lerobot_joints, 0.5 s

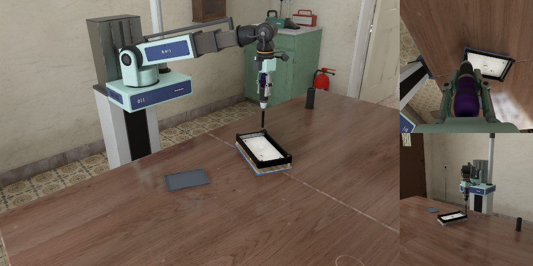R joints -26 101 68 68 0 -101 -54, 574 260 225, 0 0 -100, 99 -17 0, 32. Torso joints 605. Base. Camera 1396 -670 658, -72 53 -44, 61 79 -5
{"j1.pos": -26.3, "j2.pos": 101.4, "j3.pos": 68.4, "j4.pos": 68.0, "j5.pos": -0.1, "j6.pos": -101.3, "j7.pos": -54.0, "grip.pos": 34, "t1.pos": 605.0, "forward.pos": 0.0, "left.pos": 0.0, "turn_left.pos": 0.0}

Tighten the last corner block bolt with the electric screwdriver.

{"j1.pos": -26.3, "j2.pos": 101.2, "j3.pos": 68.1, "j4.pos": 67.8, "j5.pos": 0.0, "j6.pos": -101.1, "j7.pos": -54.0, "grip.pos": 24, "t1.pos": 605.1, "forward.pos": 0.0, "left.pos": -0.1, "turn_left.pos": 0.0}
